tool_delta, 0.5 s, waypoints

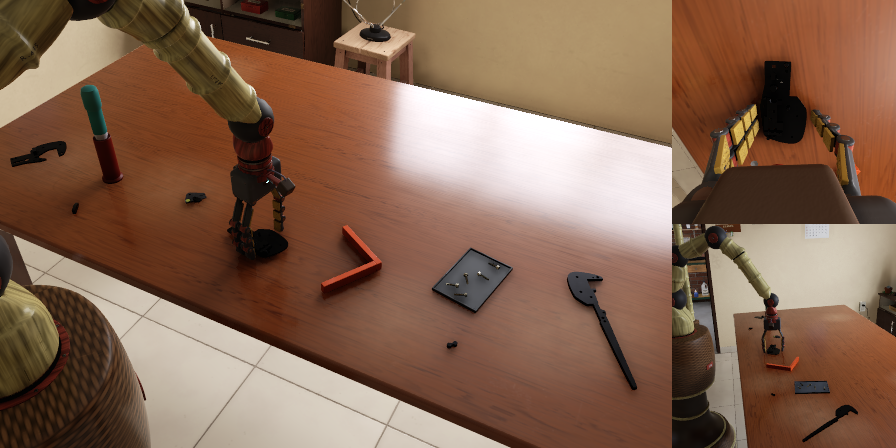R -152 878 998, 0 100 0, 62 0 79, 86. Base. Camera 901, 0 65 76, 100 0 0

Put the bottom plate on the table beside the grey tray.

R500500500501500500475 B500500500
